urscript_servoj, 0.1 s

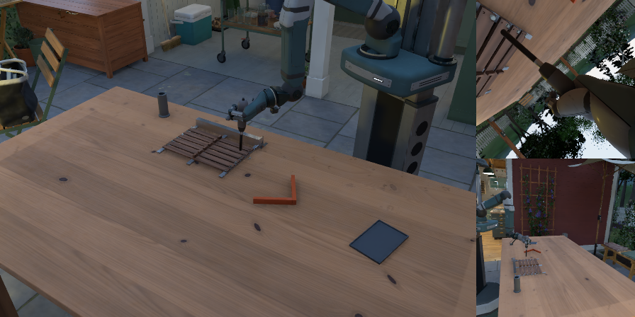R joints 10 54 128 -84 -97, 598 -131 199, 68 -73 -4, 71 68 -19, 0, tips 36 64 103, 20 37 69, 6 35 69. Torso joints 711. Base. Camera 1239 1015 880, -43 -71 -55, -85 52 -1
servoj([0.1752, 0.9498, 2.2261, -1.4582, -1.6960])
rq_move(255)
set_thumb([0.036, 0.064, 0.103])
set_index([0.020, 0.037, 0.069])
set_middle([0.006, 0.035, 0.069])
set_torso([0.711])
set_base([0.000, 0.000, 0.0000])

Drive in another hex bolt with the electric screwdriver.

servoj([0.2357, 0.9617, 2.2523, -1.4955, -1.5895])
set_thumb([0.035, 0.066, 0.102])
set_index([0.020, 0.045, 0.058])
set_middle([0.006, 0.044, 0.058])
set_base([0.000, 0.000, 0.0004])
